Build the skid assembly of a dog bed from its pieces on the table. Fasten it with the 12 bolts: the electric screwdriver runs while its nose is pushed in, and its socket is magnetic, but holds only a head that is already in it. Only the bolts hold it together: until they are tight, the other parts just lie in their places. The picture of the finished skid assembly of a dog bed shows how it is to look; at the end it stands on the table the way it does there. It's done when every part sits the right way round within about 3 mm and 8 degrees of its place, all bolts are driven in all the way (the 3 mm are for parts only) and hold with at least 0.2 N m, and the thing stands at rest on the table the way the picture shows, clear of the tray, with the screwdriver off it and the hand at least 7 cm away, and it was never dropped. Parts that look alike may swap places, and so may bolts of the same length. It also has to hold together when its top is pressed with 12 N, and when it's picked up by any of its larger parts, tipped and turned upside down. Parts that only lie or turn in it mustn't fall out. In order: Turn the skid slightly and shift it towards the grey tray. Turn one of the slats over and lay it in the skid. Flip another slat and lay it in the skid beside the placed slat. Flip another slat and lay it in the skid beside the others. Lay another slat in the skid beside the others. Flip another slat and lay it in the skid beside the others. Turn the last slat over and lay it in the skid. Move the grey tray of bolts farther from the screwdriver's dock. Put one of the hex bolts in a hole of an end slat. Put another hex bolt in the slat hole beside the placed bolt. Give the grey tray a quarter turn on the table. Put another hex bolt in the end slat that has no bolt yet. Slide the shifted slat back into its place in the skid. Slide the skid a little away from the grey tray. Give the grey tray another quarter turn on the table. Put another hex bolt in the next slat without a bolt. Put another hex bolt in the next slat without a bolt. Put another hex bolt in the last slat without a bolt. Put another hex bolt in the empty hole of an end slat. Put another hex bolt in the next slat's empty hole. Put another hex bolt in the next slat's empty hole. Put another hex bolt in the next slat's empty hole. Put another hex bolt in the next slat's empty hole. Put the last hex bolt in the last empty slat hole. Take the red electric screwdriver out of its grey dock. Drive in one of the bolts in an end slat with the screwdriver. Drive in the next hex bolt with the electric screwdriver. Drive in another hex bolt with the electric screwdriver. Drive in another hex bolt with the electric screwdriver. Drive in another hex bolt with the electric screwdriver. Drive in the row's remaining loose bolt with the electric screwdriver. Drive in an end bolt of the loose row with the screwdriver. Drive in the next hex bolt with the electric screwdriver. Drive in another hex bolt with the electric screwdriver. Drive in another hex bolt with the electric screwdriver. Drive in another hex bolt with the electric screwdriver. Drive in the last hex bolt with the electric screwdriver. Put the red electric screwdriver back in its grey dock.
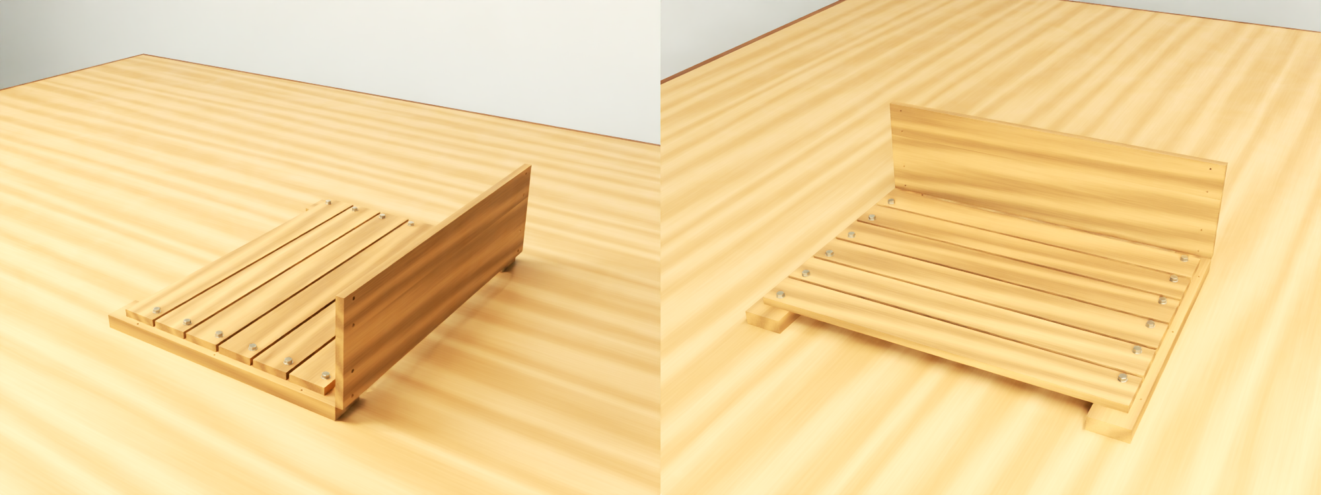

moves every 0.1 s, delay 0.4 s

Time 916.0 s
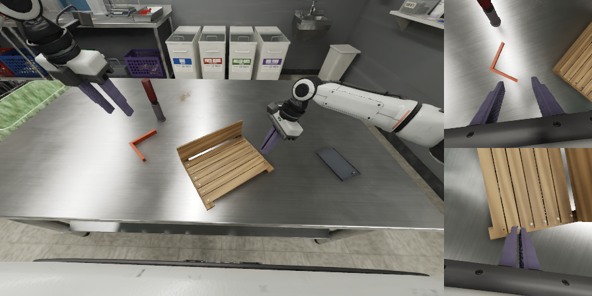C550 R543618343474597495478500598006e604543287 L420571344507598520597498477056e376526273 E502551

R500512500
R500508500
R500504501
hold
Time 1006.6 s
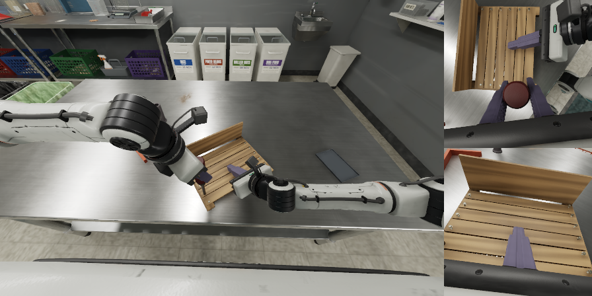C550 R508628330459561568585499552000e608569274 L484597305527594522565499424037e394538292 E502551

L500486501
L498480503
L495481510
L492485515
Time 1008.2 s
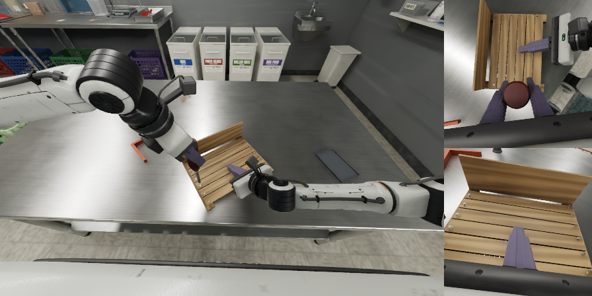C550 R508628329459561568585499552000e608569274 L480587312527594522565499424037e391534289 E502551

hold
hold
hold
hold
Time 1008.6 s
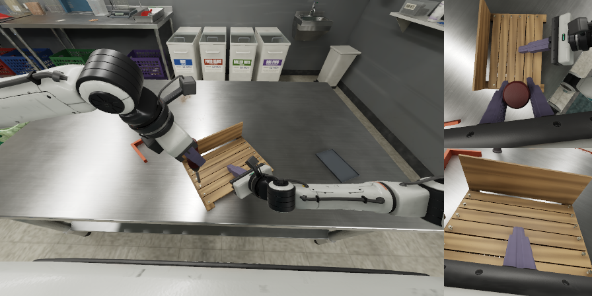C550 R508628329459561568585499552000e608569274 L480587312527594522565499424037e391534289 E502551

hold
hold
hold
hold
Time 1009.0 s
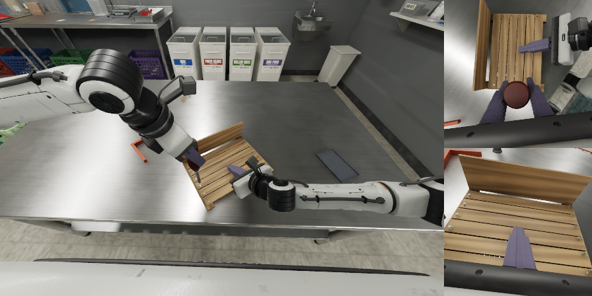C550 R508628329459561568585499552000e608569274 L480587312527594522565499424037e391534289 E502551

hold
hold
hold
hold
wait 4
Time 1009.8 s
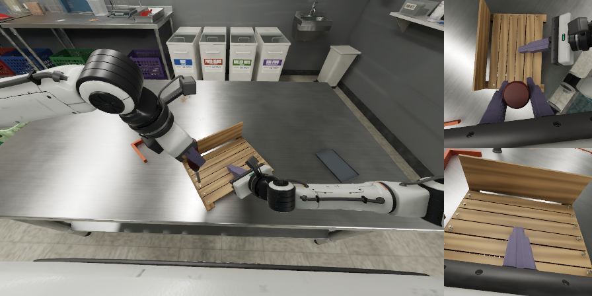C550 R508628329459561568585499552000e608569274 L480587312527594522565499424037e391534289 E502551

hold
hold
hold
hold
hold
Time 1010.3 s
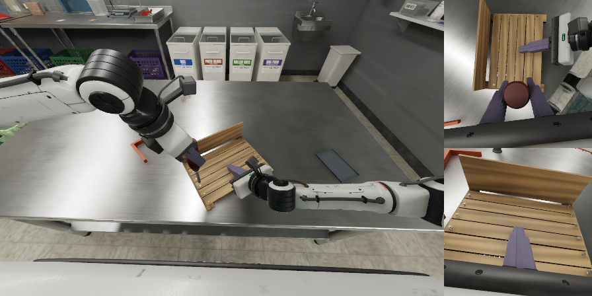C550 R508628329459561568585499552000e608569274 L480587312527594522565499424037e391534289 E502551

hold
hold
hold
hold
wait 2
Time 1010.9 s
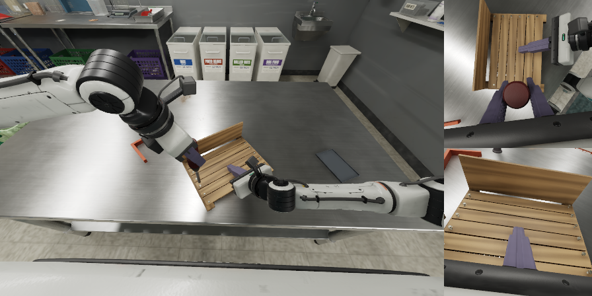C550 R508628329459561568585499552000e608569274 L480587312527594522565499424037e391534289 E502551

hold
hold
hold
hold
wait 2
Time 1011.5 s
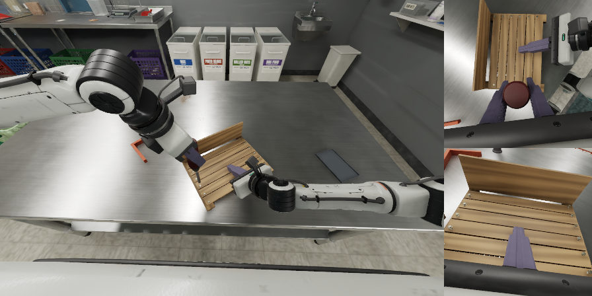C550 R508628329459561568585499552000e608569274 L480587312527594522565499424037e391534289 E502551

hold
L500504500e499498499
L500509500
L500512500
L500514500
L500512500
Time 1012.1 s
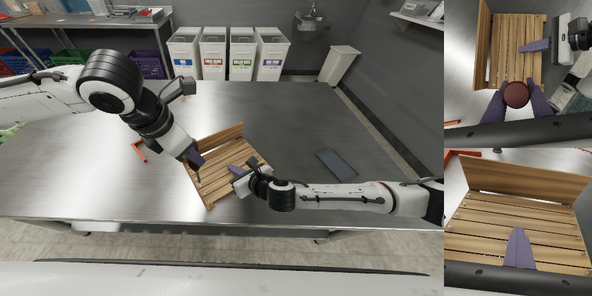C550 R508628329459561568585499552000e608568274 L480587312527594522565499424037e391534289 E502551

L500508500
L499506500
L499508500
L499509500
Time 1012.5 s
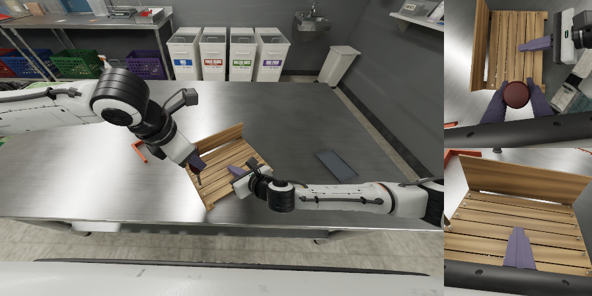C550 R508629329459561568585499552000e607569274 L480594312527594522565499424037e390537289 E502551

L499509500
L499509501
hold
hold
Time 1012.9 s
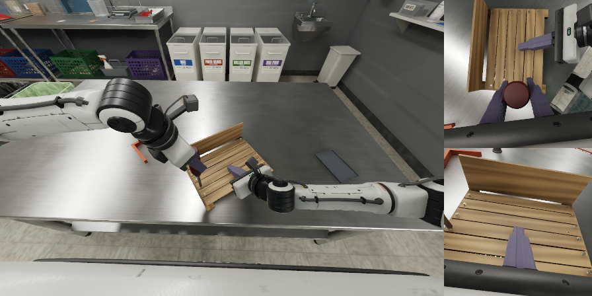C550 R508629330459561568585499552000e607569274 L480596312527594522565499424037e390538289 E502551

hold
hold
hold
hold
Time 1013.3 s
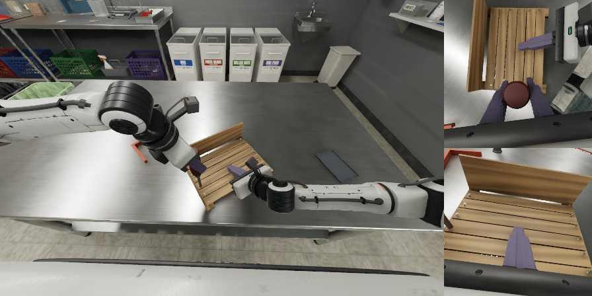C550 R508629330459561568585499552000e607569274 L480596312527594522565499424037e390538289 E502551

hold
L500506500
hold
L500506500
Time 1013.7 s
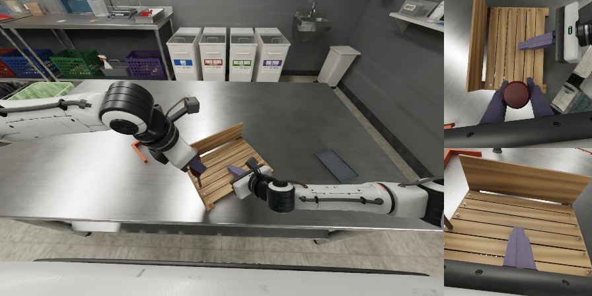C550 R508629330459561568585499552000e607569274 L480597312527594522565499424037e390538289 E502551

hold
L500506500
L500507500
hold
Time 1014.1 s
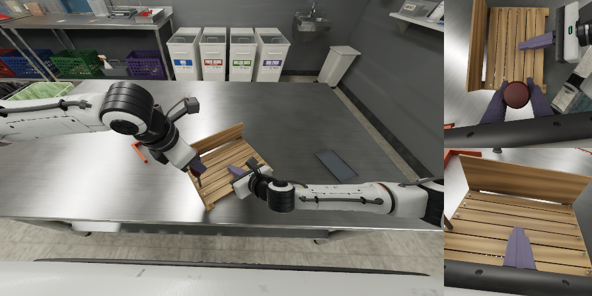C550 R508629330459561568585499552000e607569274 L480597312527594522565499424037e390539289 E502551

hold
L500507500
hold
L500507500
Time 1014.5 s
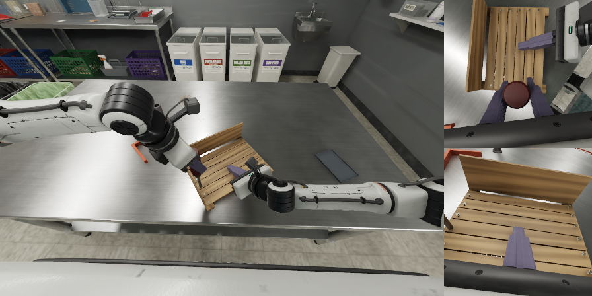C550 R508629330459561568585499552000e607569274 L480597312527594522565499424037e390539289 E502551

hold
L500508500
hold
hold
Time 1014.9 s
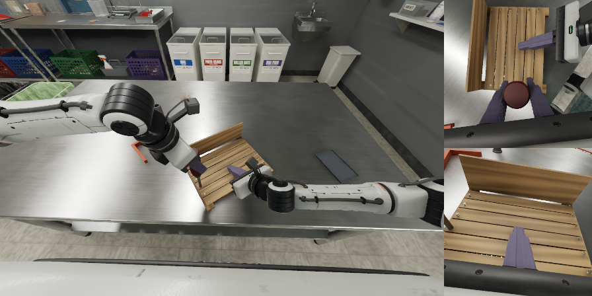C550 R508629330459561568585499552000e607569274 L480597312527594522565499424037e390539289 E502551

L500508500
hold
L500509500
hold
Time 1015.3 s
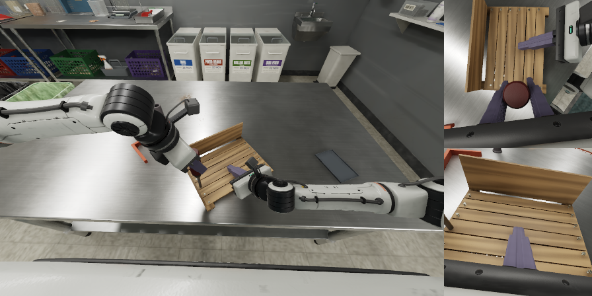C550 R508629330459561568585499552000e607569274 L480597312527594522565499424037e390539289 E502551

hold
hold
hold
hold
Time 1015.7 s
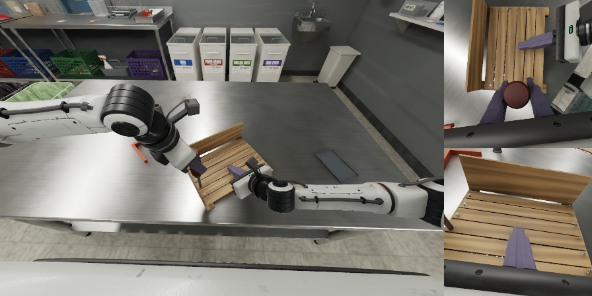C550 R508629330459561568585499552000e607569274 L480597312527594522565499424037e391539289 E502551

hold
hold
hold
hold
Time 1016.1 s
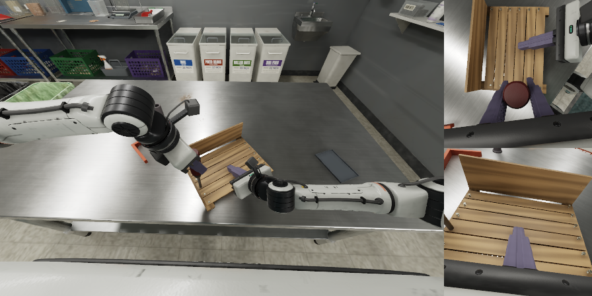C550 R508629330459561568585499552000e607569274 L480598312527594522565499424037e390539289 E502551

hold
hold
hold
hold
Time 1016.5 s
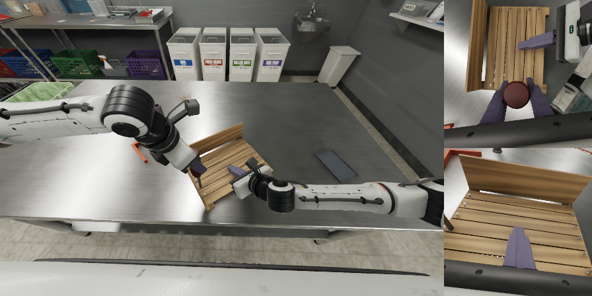C550 R508629330459561568585499552000e607569274 L480598312527594522565499424037e390539289 E502551

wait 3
L500506500
L500503500
L500497500
L500492500
L499487501
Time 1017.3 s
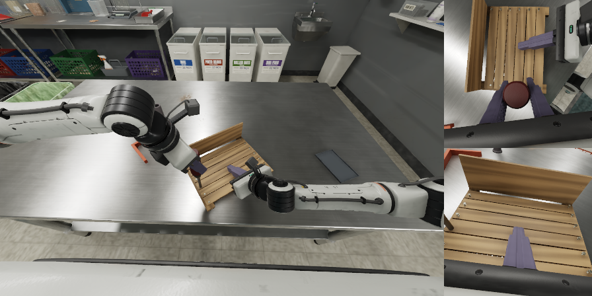C550 R508629330459561568585499552000e607569274 L480598312527594522565499424037e390539289 E502551

L498480503
L495481509
L492485515
L491491516
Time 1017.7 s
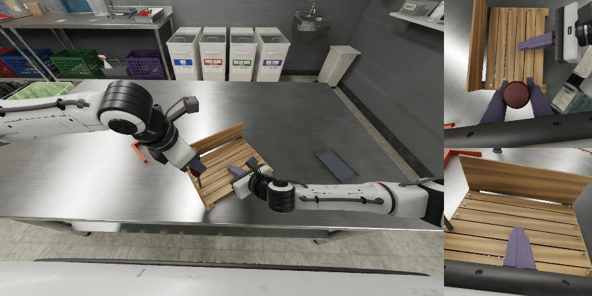C550 R508629329459561568585499552000e608569274 L480594312527594522565499424037e390537288 E502551

L492497513
L495499508
hold
hold
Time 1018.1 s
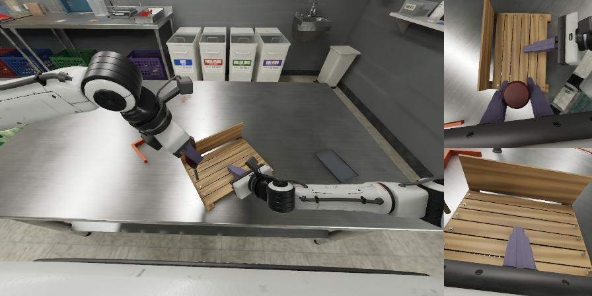C550 R508629329459561568585499552000e608569274 L477588317527594521565499424037e389535287 E502551

hold
hold
hold
hold
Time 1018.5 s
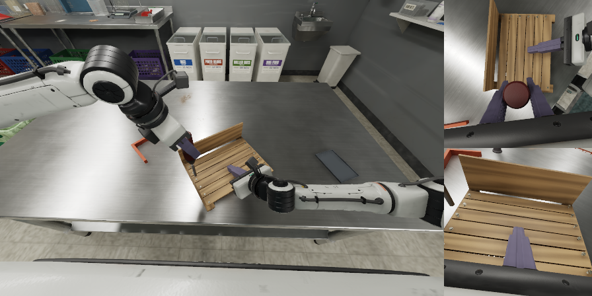C550 R508629329459561568585499552000e608569274 L476588319527594522565499424037e388535287 E502551

hold
hold
hold
hold
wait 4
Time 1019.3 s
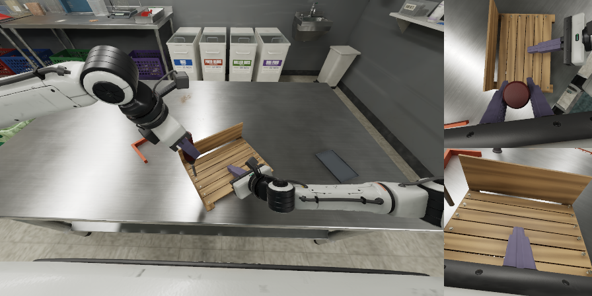C550 R508629329459561568585499552000e608569274 L476588319527594522565499424037e388535287 E502551

hold
hold
hold
hold
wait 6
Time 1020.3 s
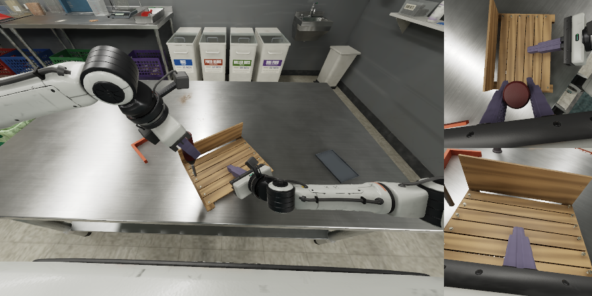C550 R508629329459561568585499552000e608569274 L476588319527594522565499424037e388535287 E502551

hold
hold
hold
hold
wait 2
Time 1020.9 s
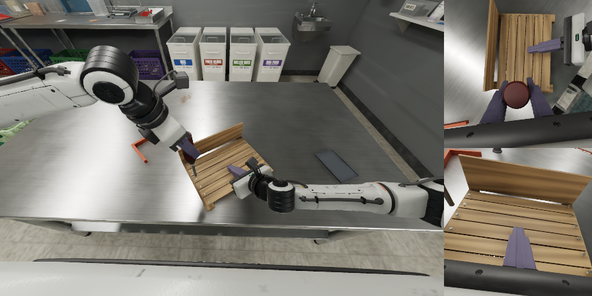C550 R508629329459561568585499552000e608569274 L476588319527594522565499424037e388535287 E502551

hold
hold
hold
hold
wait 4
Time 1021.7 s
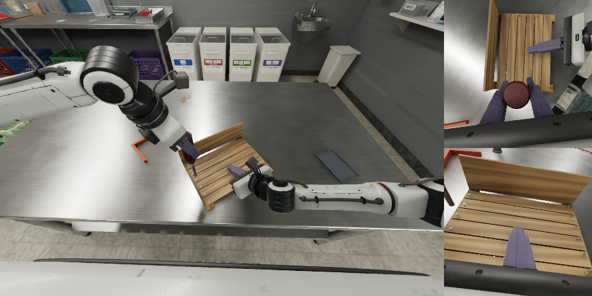C550 R508629329459561568585499552000e608569274 L476588319527594522565499424037e388535287 E502551

hold
L500503500
L500509500
L500513500
L500513500
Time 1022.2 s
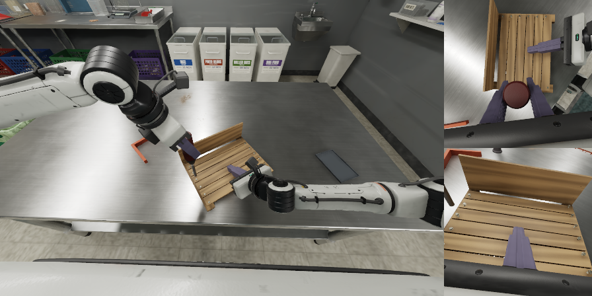C550 R508629329459561568585499552000e608569274 L476588319527594522565499424037e388535287 E502551

L500511500
L500508500
L500507500
L500509499
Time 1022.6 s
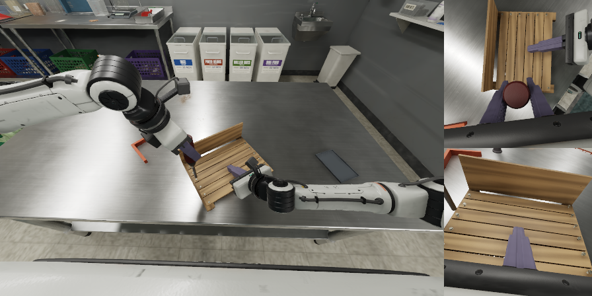C550 R508629329459561568585499552000e608569274 L476592319527594522565499424037e388537286 E502551

L500509500
L499509500
hold
hold
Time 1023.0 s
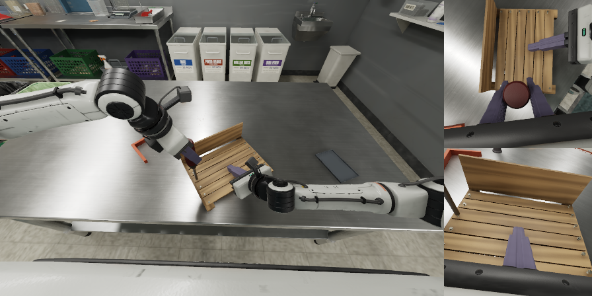C550 R508629330459561568585499552000e607569274 L476596319527594522565499424037e388539286 E502551

hold
L500507500
hold
hold
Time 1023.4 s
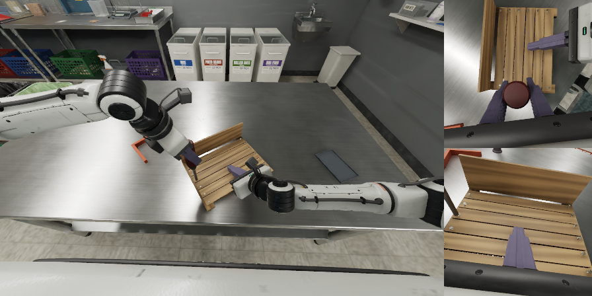C550 R508629330459561568585499552000e607569274 L476596320527594522565500424037e388539286 E502551

hold
hold
hold
hold
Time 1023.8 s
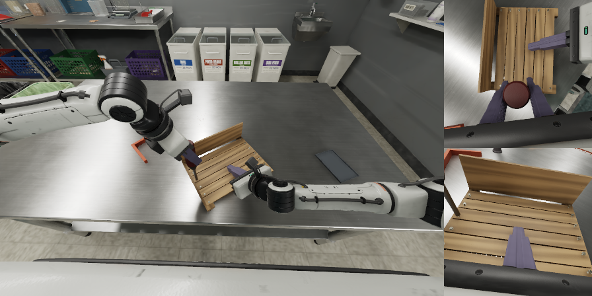C550 R508629330459561568585499552000e607569274 L476597319527594522565499424037e388539286 E502551

hold
L500507500
hold
hold
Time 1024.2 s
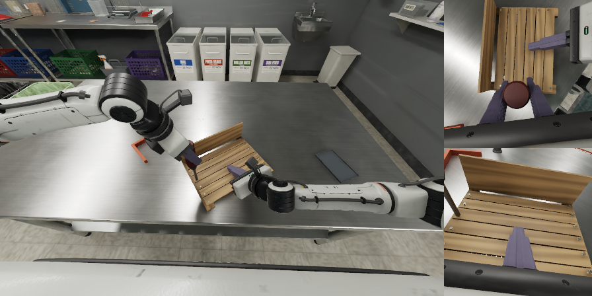C550 R508629330459561568585499552000e607569274 L476597319527594522565499424037e388539286 E502551

L500507500
hold
L500507500
hold
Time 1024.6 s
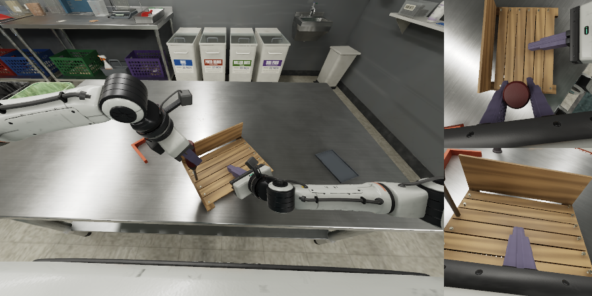C550 R508629330459561568585499552000e607569274 L476597319527594522565499424037e388539286 E502551

L500507500
L500508500
hold
hold
